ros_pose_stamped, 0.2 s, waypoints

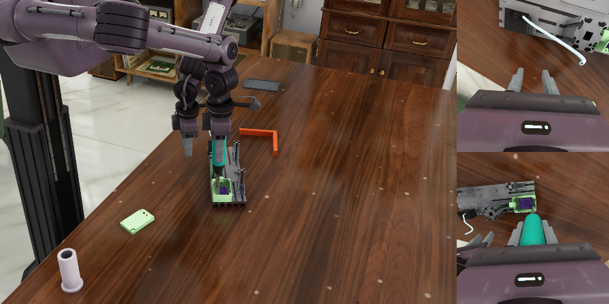R 481 -4 181, 1 0 -100, 44 -90 0, 36. L 328 128 80, -3 4 -100, 56 -83 -5, 38. Base. Camera 859 -998 873, -28 79 -54, 93 36 4
right_pose: {position: {x: 0.4812, y: -0.0036, z: 0.1810}, orientation: {x: 0.974, y: 0.226, z: 0.002, w: 0.001}}
right_gripper: {position: 0.0360}
left_pose: {position: {x: 0.3282, y: 0.1276, z: 0.0800}, orientation: {x: -0.956, y: -0.291, z: 0.010, w: 0.025}}
left_gripper: {position: 0.0382}
base: {forward: 0.0000, left: 0.0000, turn_left: 0.000}

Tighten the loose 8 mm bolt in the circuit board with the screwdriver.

right_pose: {position: {x: 0.4808, y: -0.0035, z: 0.1767}, orientation: {x: 0.975, y: 0.222, z: 0.003, w: 0.003}}
right_gripper: {position: 0.0262}
left_pose: {position: {x: 0.3278, y: 0.1279, z: 0.0802}, orientation: {x: -0.957, y: -0.288, z: 0.011, w: 0.024}}
base: {forward: 0.0000, left: -0.0001, turn_left: 0.000}
